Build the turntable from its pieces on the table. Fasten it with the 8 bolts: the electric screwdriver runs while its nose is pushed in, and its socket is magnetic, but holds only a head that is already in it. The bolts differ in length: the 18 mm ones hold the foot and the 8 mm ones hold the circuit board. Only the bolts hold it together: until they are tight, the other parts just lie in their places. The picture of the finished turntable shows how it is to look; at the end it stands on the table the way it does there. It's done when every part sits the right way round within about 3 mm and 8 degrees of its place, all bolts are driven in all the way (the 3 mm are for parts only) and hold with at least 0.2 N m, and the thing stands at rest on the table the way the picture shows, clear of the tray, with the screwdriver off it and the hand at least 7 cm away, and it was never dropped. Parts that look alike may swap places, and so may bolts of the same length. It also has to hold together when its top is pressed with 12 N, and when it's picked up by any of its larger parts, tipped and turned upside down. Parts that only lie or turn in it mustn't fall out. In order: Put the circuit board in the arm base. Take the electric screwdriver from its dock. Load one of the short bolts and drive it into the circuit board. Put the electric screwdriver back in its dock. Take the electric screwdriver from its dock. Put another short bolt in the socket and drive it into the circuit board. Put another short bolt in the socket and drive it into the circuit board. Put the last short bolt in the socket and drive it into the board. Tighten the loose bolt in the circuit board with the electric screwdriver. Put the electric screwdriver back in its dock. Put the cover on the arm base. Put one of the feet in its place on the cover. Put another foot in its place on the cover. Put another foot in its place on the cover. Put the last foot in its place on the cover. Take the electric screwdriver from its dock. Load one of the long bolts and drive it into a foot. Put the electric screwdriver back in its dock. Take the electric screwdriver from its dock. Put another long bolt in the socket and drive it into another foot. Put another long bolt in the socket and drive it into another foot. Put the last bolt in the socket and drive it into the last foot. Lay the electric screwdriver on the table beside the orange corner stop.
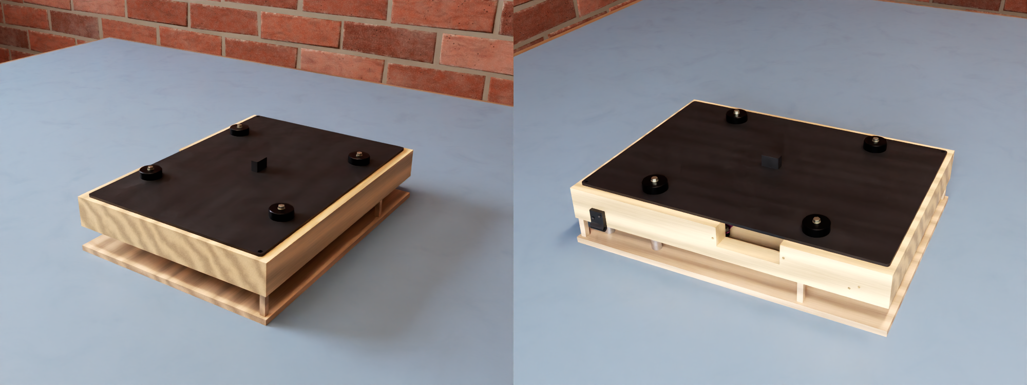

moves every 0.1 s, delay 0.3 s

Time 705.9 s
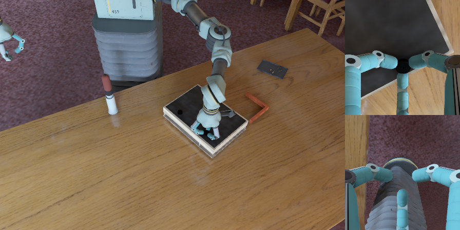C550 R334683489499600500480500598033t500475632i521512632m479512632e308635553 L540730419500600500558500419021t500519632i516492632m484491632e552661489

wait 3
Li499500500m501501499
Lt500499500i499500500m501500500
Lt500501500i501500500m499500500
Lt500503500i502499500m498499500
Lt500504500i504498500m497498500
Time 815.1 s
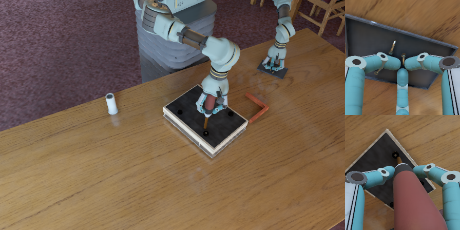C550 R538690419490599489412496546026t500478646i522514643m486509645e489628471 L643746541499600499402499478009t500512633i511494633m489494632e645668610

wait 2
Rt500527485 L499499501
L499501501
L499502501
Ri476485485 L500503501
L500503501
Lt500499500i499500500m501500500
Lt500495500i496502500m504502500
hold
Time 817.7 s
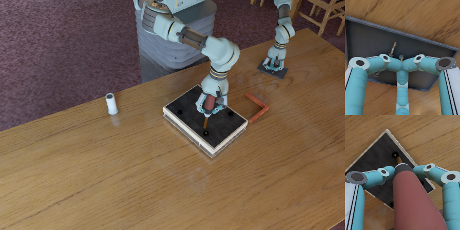C550 R538690419490599489412496546026t500478646i522514643m486509645e490628471 L643747541500600499402499478000t500507632i507496632m493496632e645667609

hold
hold
hold
hold
hold
hold
hold
hold
hold
hold
hold
hold
hold
hold
hold
Ri475485485
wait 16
Rt500527486
hold
L499500502
L499496502
L499489502
L499480502
L499472501
L499468501
L500470501
L500475501
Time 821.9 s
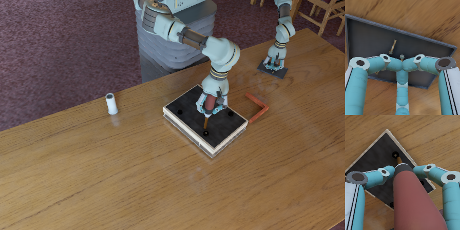C550 R538690419490599489412496546026t500478646i521514643m486509645e489628471 L643745541500600499402499478000t500507633i507496633m493496632e645665609

L500482501
hold
hold
hold
hold
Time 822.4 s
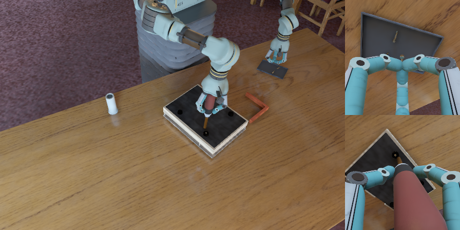C550 R538690419490599489412496546026t500478646i521514643m486509645e489628471 L643735541500600499402499478000t500507633i507496633m493496632e646660610

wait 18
Li495503497
Ri476484484
hold
hold
hold
hold
hold
hold
hold
hold
hold
hold
Rt501527485
Rt501527485
Rt501527485
Rt501527485
Rt501527485
Rt501527485
Rt501527485
Rt501527485
Rt501527485 Lt500496497
Rt501527485
Rt501527485
Rt501527485
Rt501527485
Rt501527485
Rt501527485
Rt501527485
Rt501527485
Rt501527485
Rt501527485
Rt501527485
Rt501527485
Rt501527485
Rt501527485
Rt501527485
Rt501527485
Rt501527485
Rt501527485
Rt501527485
Rt501527485
Rt501527485
Rt501527485
Rt501527485
Rt501527485
Rt501527485
Rt501527485
Rt501527485
Rt501527485
Rt501527485
Rt501527485
Rt501527485
Rt501527485
Rt501527485
Rt501527485
Rt501527485
Rt501527485
Rt501527485
Rt501527485
R493497505t501527485
R484496509t501527485
R471495514t501527485
R459495519499500499500t501527485
R449495524t501527485m528483477
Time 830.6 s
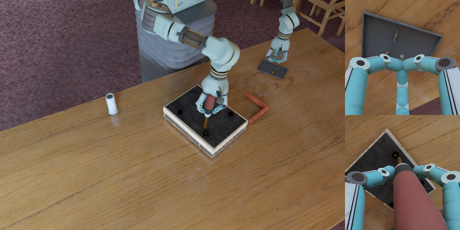C550 R538690419490599489412496546026t500478646i522514643m486509645e489628471 L643734541500600499402499478000t500507633i507496633m493496632e646659610

R442496528499500500500t501527485
R439495530499500500500t501527485
R437496531t501527485
R436496532499500500500t501527485
R435496532t501527485
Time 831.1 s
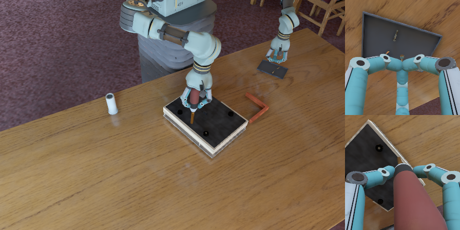C550 R522689426490599487411497546026t500479646i522514643m486509645e467625470 L643734541500600499402499478000t500507633i507496633m493496632e646659611

R436495532499500501500t501527485
R437494531t501526485i475484484
R439494531499500501500t501526485
R439495530t501526485
R439495530499500500500t501526485
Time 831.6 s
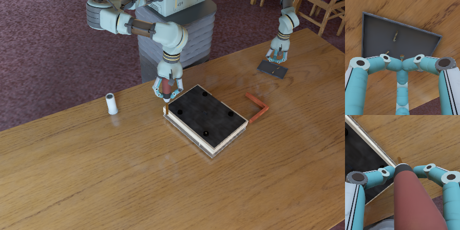C550 R497688438491598485411499546026t500479646i522514643m486509645e438626476 L643734541500600499402499478000t500507633i507496633m493496632e646659610

R438494530t501526486
R438494530499500501500t501526486
R438494530499500501500t501526486
R440495529t501526486
R443495529t501526486e468541538
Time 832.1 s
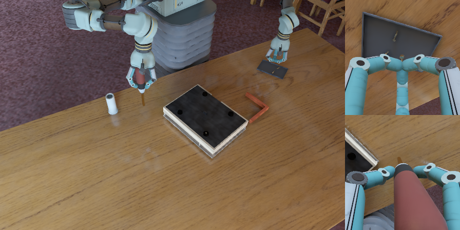C550 R472687450491598483411500546026t500479646i521514643m487509645e413635488 L643734541500600499402499478000t500507633i507496633m493496632e646659610

R448496527500500501500t501526486e472528538 Le499501498
R453495525t501526486i476483484
R459496521499500501500t501526486e477507535
R465496518t501526486
R475500512t501525486
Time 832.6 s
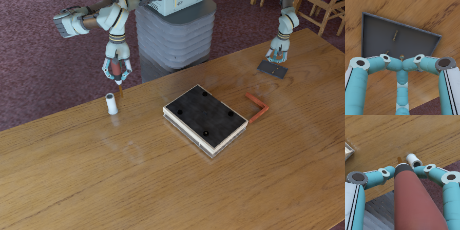C550 R448686461491598482411501546026t500479646i521515643m487509644e398654504 L643733541500600499402499478000t500507633i507496633m493496632e646658610

R485504508t501525486i475482483m528484478e492499515
R494506504t501525486
Rt501525486
Rt501525486i476482484
Rt501525486
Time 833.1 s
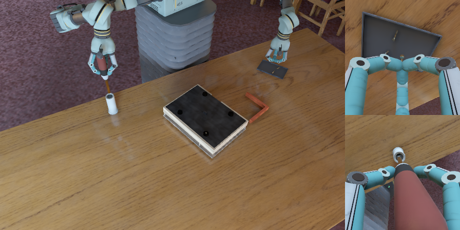C550 R435686467491598481411501546026t500479646i521515643m487509644e390657517 L643734541500600499402499478000t500507633i507496633m493496632e646660610

Rt501525486
Rt501525486i475482483
Rt501525486
Rt501525486
Rt501525486
Rt501525486
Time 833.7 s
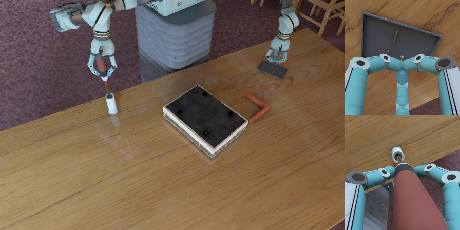C550 R434688467490598481411500546026t500479646i522514643m487509644e389657518 L643734541500600499402499478000t500507633i507496633m493496632e646660610

Rt501525486
Rt501525486m527484479
Rt501525486
Rt501525486
Rt501525486
R501503502t501525486
R501511502t501525486e499501503
R501521502t501525486
R500527502t501525486e496501508
R501530502t501525486
R500531502t501525486
R501530501t501525486
R501530501t501525486
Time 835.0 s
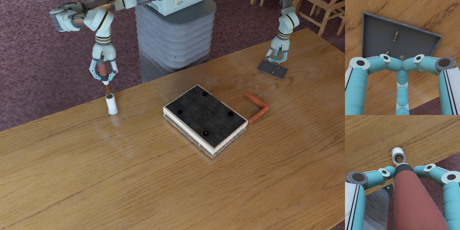C550 R434695467490598482411500546025t500479646i522514643m487509644e389658520 L643734541500600499402500478000t500507633i507496633m493496632e646659610

R501530502t501525486
R500530502t501525486 L500499502
R500526502t501525486e501510503
R500520502t501525486
R500512501t501525486
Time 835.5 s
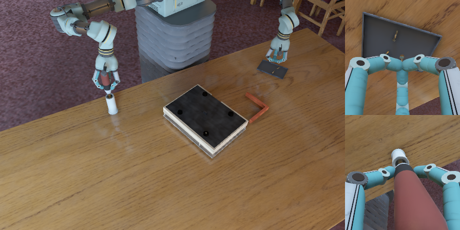C550 R435708467490598482411500546025t500479646i522514643m487509644e388660523 L643733541500600499402499478000t500507633i507496633m493496632e646660610

Rt501525486
Rt501525486i474482482m527485480
Rt501525486
Rt501525486i475482483
Rt501525486
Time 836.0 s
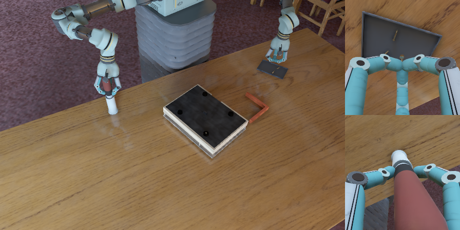C550 R435716467490598481411500546025t500479646i522514643m487509644e388663524 L643734541500600499402499478000t500507633i507496633m493496632e646660610

Rt501524487i476483484m525486481
R499500501t501512495i487491494m513493493
Rt500499500i500500501m500500501
Rt500498500i501501500m499501500
R499500501t500497500i502501500m498501500
Rt500497499i503501499m497502499
Rt500490500i509504501m488507501
Rt500490500i512505502m486507501
R500500502t500493500i513506502m489506501
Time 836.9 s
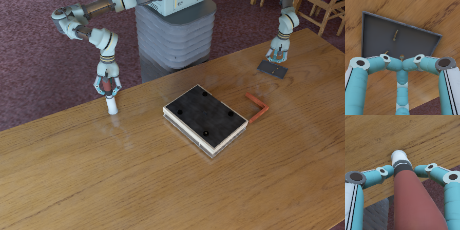C550 R435716467490598481411500546031t500476647i524516644m485510645e388663524 L643734541500600499402499478000t500507633i507496633m493496632e646660610

Ri511505502
Ri508503501
Ri505502501
Ri502500501m499500501
Ri500500501
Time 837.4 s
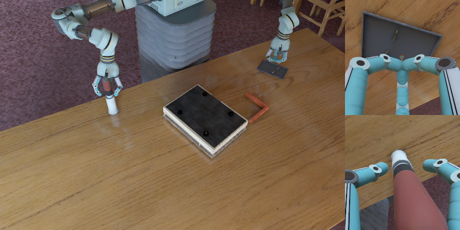C550 R435716467490598481411500546059t500466646i539523646m472517646e388663524 L643734541500600499402499478000t500507633i507496633m493496632e646660610

Ri498499500
Ri497498500
Ri496498500
Ri496498500
Ri496498499
Ri497499499
R500497501
R499493501i499500500
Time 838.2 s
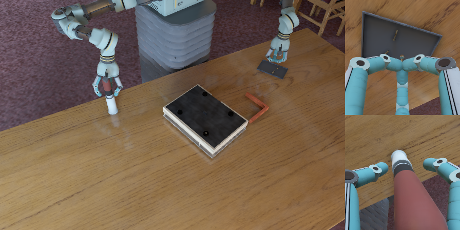C550 R435716467490598481411500546059t500466646i538522647m470517647e388663524 L643734541500600499402499478000t500507633i507496633m493496632e646660610

R499491501i499500500
hold
hold
Ri499499500
Ri497498500
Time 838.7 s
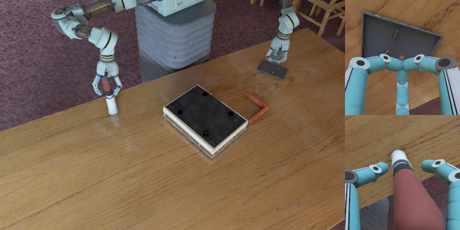C550 R434714467490598481411500546057t500466646i535521647m470517647e388663524 L643734541500600499402499478000t500507633i507496633m493496632e646660610

Ri495497500
Ri495497500
hold
hold
hold
hold
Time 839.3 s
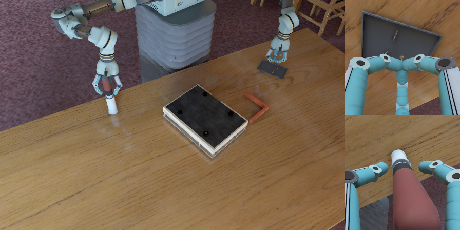C550 R434714467490598481411500546053t500466646i531518647m470517647e387662524 L643734541500600499402499478000t500507633i507496633m493496632e646660610

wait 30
R500498502501500499500t500499501i501500500m499500500
R500497501503500498500
R500496501506500496500t500497500i502501500m498501499
R501494500509500495500m498501500
R501493500511500494500t500497500i502502500m498501500
R501493500511500494500i502501500
R500495500509500495500t500499500m499501500
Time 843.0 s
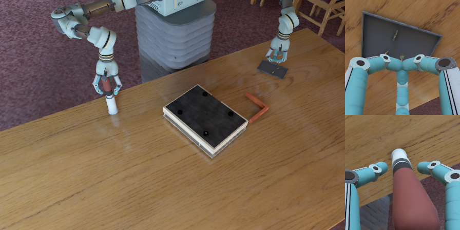C550 R435713468492598484411500546054t500465647i530517647m470517647e388662524 L643734541500600499402499478000t500507633i507496633m493496632e646660610

R500499501506500497500
R500502501504500498500
hold
R500501501
hold
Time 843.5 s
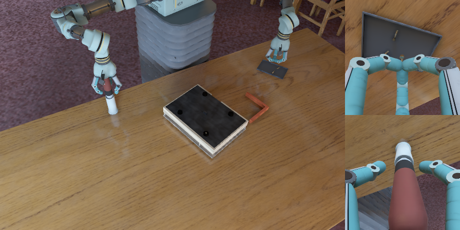C550 R435712468499600497411501546059t500462647i533519647m468519647e389660521 L643734541500600499402499478000t500507633i507496633m493496632e646660610

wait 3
Rt500506500i495497500m505497500
Rt500512500i490494500m511494500
Rt500512500i490494500
Rt500512500i489494500m511494500
Rt500512500i500500499m510494500
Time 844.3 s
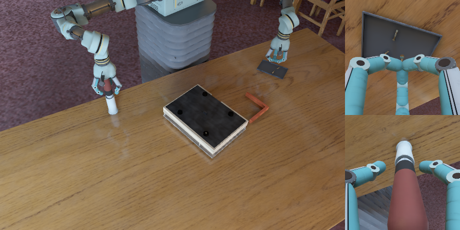C550 R435713468500600499411501546058t500463647i532518647m468519647e389660520 L643734541500600499402499478000t500507633i507496633m493496632e646660610

R500500502t500503498i493496497m505497497
Rt500510494i480489490m515491491
Rt500519488i468481481m524486482
Rt500522487i465479477m525486481
Rm522488483
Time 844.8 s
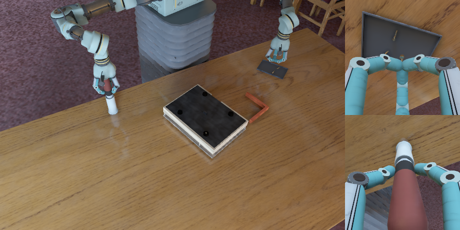C550 R435713468500600499411501546031t500479647i525515647m483510647e389660520 L643734541500600499402499478000t500507633i507496633m493496632e646660610

Ri467480478
hold
hold
Ri467479477m522489484
hold
hold
hold
Ri468479477
hold
Ri468478477
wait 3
Rm522490484
hold
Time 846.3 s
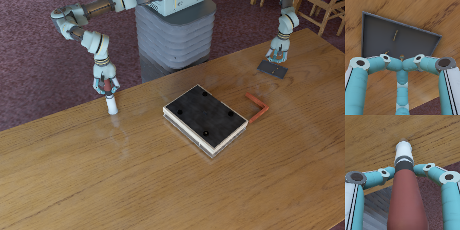C550 R435713468500600499411500546025t500480645i523514646m488507643e389660520 L643733541500600499402499478000t500507633i507496633m493496632e646660610

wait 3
Ri468478477
hold
Rm523490484
hold
hold
Ri468477477
R501492502 L500494501
R501482502e502498496 L500487501
R501468502 L498481499497501501500
R501454501 L494479497494501503500
R501446502 L489482494489502505500
R501444503 L485485493486502507500
R506445503500499499500 L483488491484502508500
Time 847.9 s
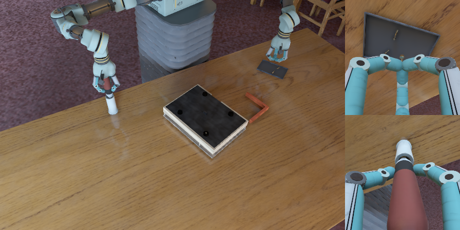C550 R435709468500600500411500547025t500479645i524513646m488507642e389660520 L642731541500600499402499478000t500507633i507496633m493496632e647658611

R514447504501497498500e507475483 L483488490483502508500
R530457505502493495500 L483488489483502508500
R548470507504489492500m522490484 L483487490482502508500
R562484507505486489500 L483488491482502508500
R569491508505485488500 L483489491482502509500
